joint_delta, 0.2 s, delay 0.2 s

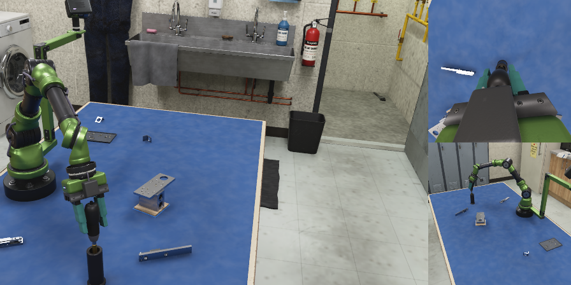R joints 35 31 -14 79 -6 59 -22, 399 -391 189, 25 -25 -93, -70 -72 0, 40. Camera 770 -1210 832, -10 90 -42, 99 14 6

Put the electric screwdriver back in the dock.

R501516506529521446512490
